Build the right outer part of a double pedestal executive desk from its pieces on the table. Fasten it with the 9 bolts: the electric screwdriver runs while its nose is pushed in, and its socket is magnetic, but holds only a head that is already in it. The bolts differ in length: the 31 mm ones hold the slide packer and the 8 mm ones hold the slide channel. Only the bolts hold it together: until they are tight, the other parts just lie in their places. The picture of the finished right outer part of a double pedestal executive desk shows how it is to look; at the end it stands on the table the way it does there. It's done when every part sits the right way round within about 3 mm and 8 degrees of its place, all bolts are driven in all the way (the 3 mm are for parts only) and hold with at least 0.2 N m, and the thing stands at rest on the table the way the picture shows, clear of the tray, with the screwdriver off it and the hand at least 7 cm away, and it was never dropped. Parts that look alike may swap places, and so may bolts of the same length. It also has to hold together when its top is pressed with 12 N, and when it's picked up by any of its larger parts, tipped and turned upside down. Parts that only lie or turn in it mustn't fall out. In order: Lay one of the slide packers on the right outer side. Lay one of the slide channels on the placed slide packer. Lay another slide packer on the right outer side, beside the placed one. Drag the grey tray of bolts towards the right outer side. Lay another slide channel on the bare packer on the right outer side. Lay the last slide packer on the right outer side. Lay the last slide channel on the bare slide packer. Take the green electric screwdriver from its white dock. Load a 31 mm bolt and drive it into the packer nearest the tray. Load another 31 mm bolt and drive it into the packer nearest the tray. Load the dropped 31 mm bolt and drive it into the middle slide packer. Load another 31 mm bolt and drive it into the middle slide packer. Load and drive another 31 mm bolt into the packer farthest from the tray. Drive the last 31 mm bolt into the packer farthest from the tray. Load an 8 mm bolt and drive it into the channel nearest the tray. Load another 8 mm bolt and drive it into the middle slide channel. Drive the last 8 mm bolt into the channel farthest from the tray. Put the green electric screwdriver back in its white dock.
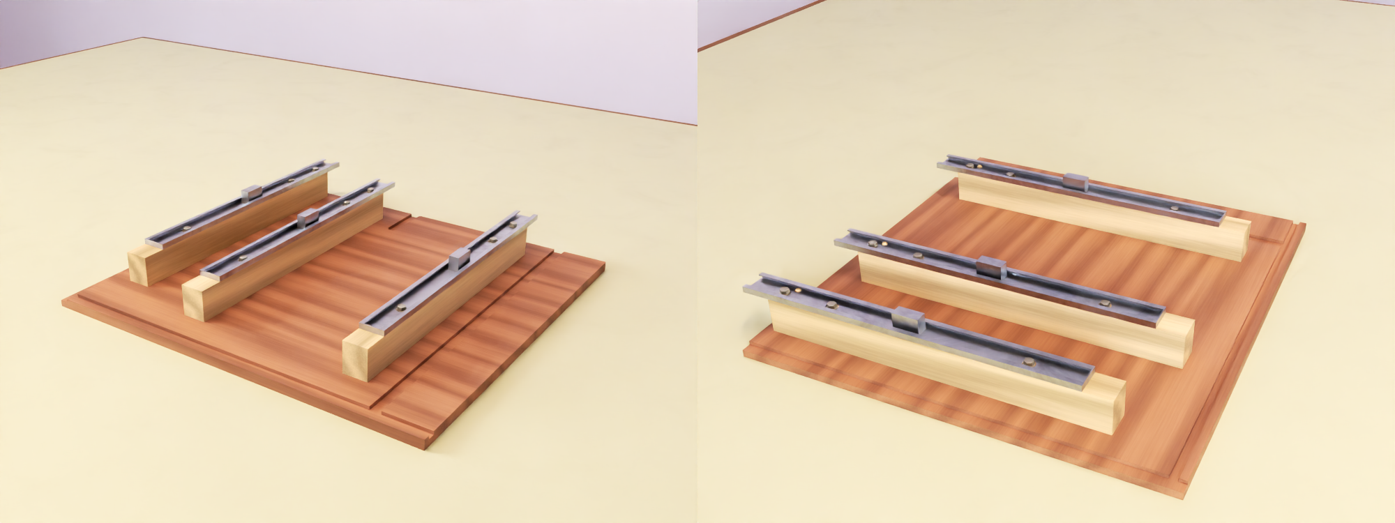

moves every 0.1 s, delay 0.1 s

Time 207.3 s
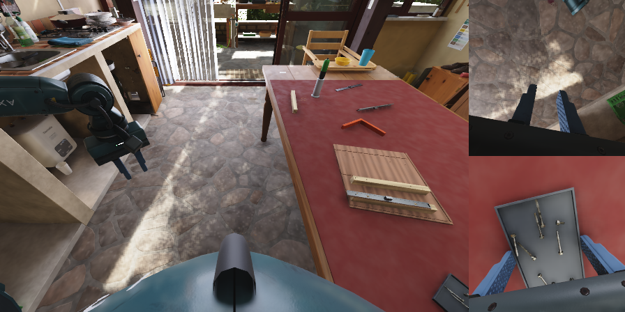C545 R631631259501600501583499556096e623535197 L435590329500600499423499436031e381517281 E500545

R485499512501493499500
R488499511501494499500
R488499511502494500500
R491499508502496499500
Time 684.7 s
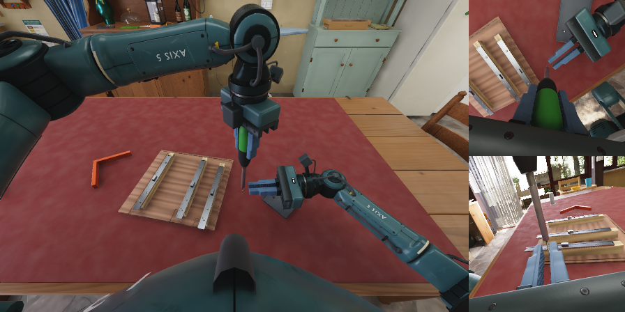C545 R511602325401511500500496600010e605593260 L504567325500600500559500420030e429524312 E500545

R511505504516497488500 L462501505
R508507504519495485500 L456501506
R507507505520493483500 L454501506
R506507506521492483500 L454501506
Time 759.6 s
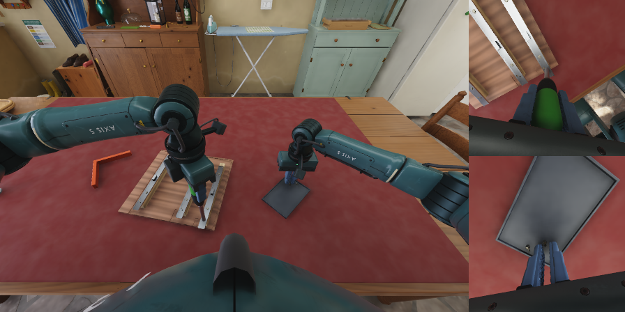C545 R549628349500600501400500502010e600567294 L478589312500600497560498420030e404545304 E500545

hold
hold
hold
hold
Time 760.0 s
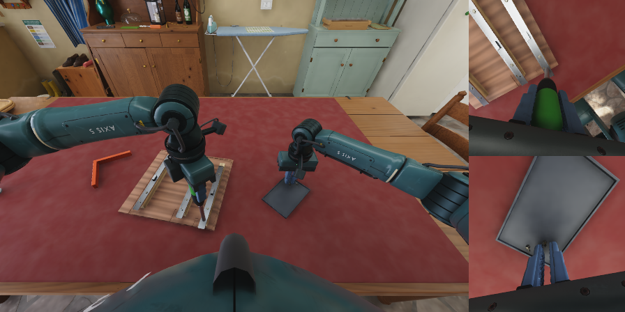C545 R549628349500600501400500502010e600567294 L478589312500600497560498420030e404545304 E500545

hold
hold
R500500501500500500503
R501500502500500500503
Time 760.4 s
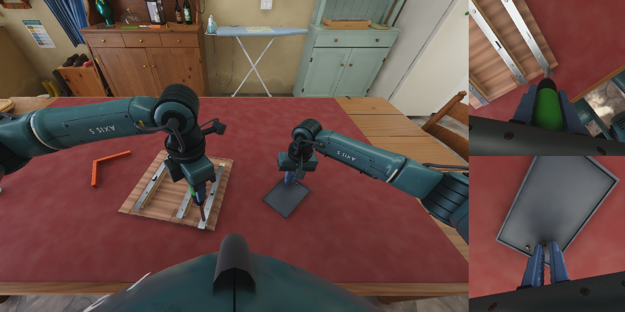C545 R549628349500600501400500502010e600567294 L478589312500600497560498420030e404545304 E500545

R501500502500500500503
R501500502500500500495
hold
hold
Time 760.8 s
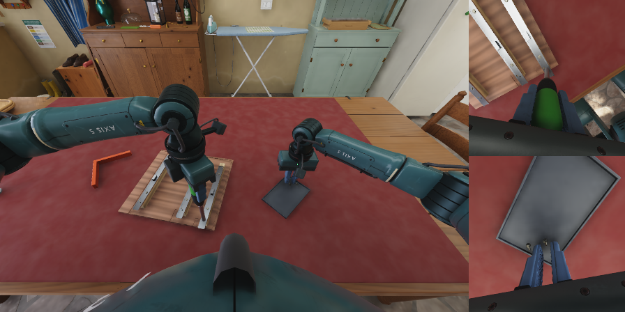C545 R549628350500600501400500502007e599567294 L478589312500600497560498420030e404545304 E500545

hold
hold
hold
hold
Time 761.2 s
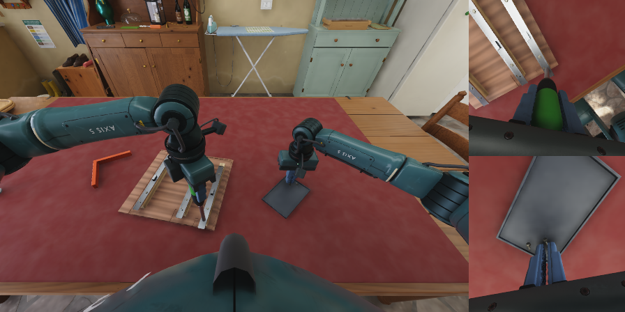C545 R549628350500600501400500502005e599567294 L478589312500600497560498420030e404545304 E500545

hold
hold
hold
R499503500
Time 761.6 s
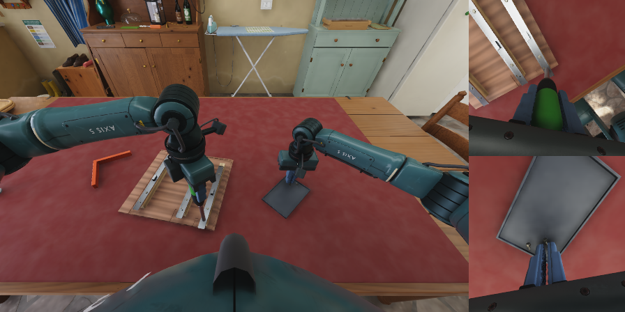C545 R549628350500600501400500502005e599567294 L478589312500600497560498420030e404545304 E500545

R499507500
R499508499
R500505500
hold
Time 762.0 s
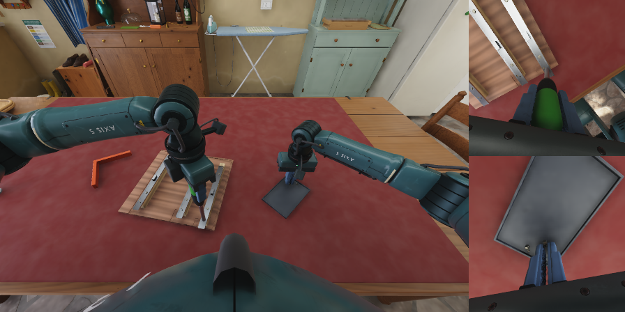C545 R549629350500600501400500502005e599568294 L478589312500600497560498420030e404545304 E500545

hold
R500504500 L500506501
R500504500499500500495
R500503500
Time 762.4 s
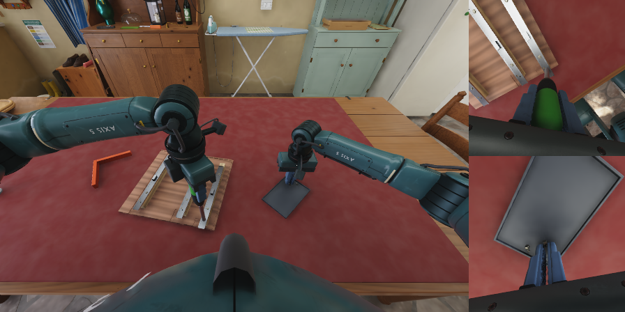C545 R549629350500600501400500502005e599568294 L479589312500600497560498420030e405545305 E500545

hold
L499505500
hold
R500504500
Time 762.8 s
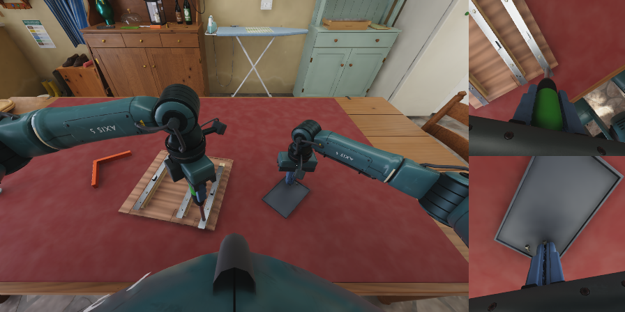C545 R549629350500600500400500502002e599568294 L478589312500600497560498420030e404545304 E500545

hold
hold
L500506500
Re502494502
